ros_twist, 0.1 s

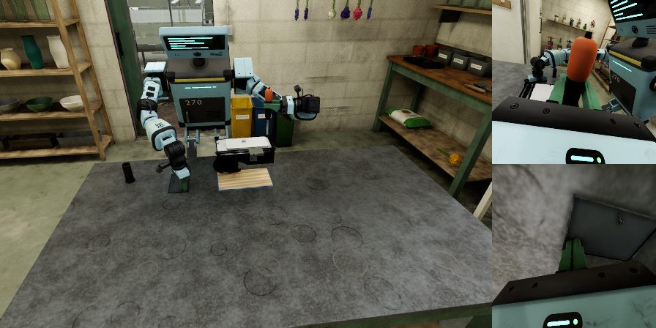R 653 -93 776, -4 8 -100, -89 -45 0, 2. L 522 305 1117, -16 -99 0, -99 16 0, 29. Base. Camera 1752 76 1593, -84 9 -54, 11 99 0

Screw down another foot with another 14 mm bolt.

right_twist: {linear: {x: 0.000, y: 0.000, z: 0.000}, angular: {x: 0.00, y: 0.00, z: 0.00}}
right_gripper: {position: 0.000}
left_twist: {linear: {x: -0.011, y: 0.003, z: 0.000}, angular: {x: 0.00, y: 0.00, z: 0.00}}
left_gripper: {position: 0.001}
cmd_vel: {linear: {x: 0.000, y: 0.000}, angular: {z: 0.00}}
